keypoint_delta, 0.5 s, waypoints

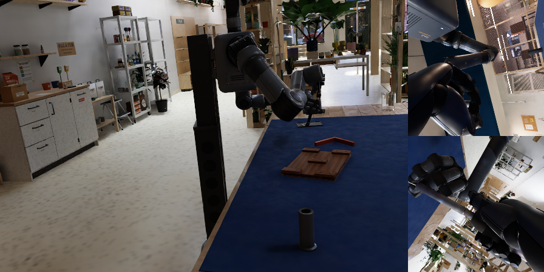R 557 262 1753, 85 22 48, -51 10 86, 0, tips 68 95 79, 23 31 74, 6 27 63, -12 25 62. L 524 389 1731, 45 6 -89, 75 51 42, 0, tips 17 -41 107, 24 -52 109, 6 -44 68, -13 -42 60. Base. Camera 576, -3 25 97, 99 11 0

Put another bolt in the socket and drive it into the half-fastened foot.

R498499509510502473514501475t500500500i500500494m500504496r500503493 L500500500t501497498i500502498m500500499r500500500 B500500500
